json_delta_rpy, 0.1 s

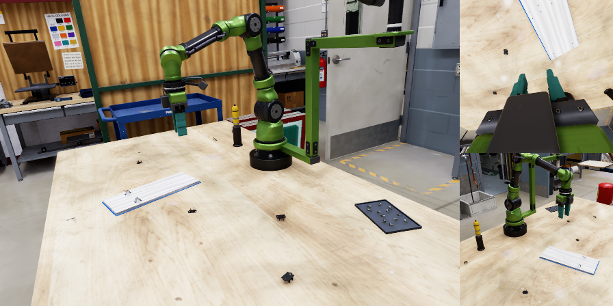R 368 65 222, 0 0 -100, -11 -99 0, 42. Camera 621 1013 473, -38 -86 -33, -90 43 -8

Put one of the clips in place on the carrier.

{"arm": {"position": {"x": 4.1, "y": 13.3, "z": -17.7}, "rotation": {"roll": 0.0, "pitch": 0.1, "yaw": -2.2}, "grip": 0.37}}
